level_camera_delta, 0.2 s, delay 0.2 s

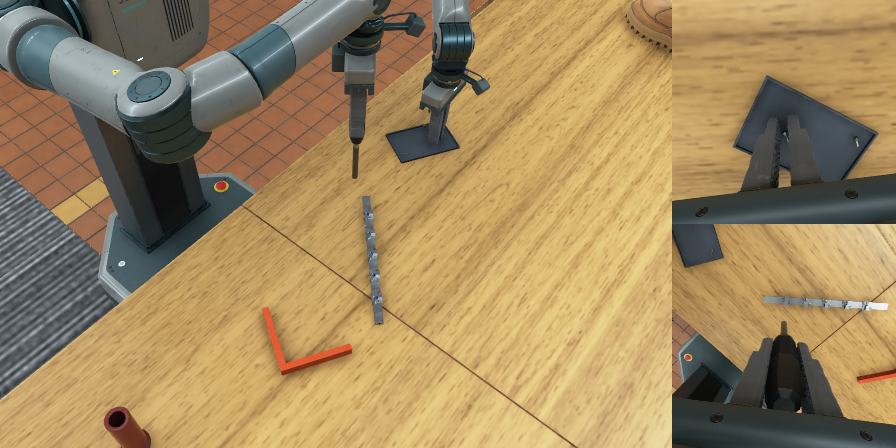R 41 752 808, 0 100 0, -4 -1 -100, 28. L 238 1005 1037, 0 100 0, -57 0 -82, 10. Base. Camera 1020, 0 79 61, 100 0 0

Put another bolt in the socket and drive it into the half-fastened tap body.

R500499500500500500491 L497491500500496500500 B500500500
